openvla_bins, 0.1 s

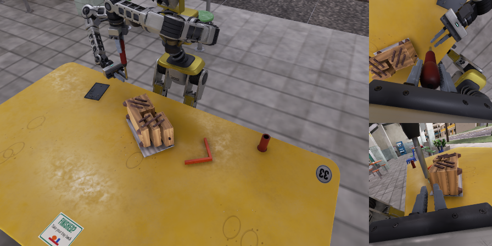R -331 -244 1390, 72 58 -37, -69 55 -48, 14. L -310 -366 1235, -2 69 73, 14 -72 68, 34. Base. Camera 1008, 0 -68 -73

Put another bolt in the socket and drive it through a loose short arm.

122 127 131 143 135 128 33 133 131 123 128 128 128 1 128 128 128
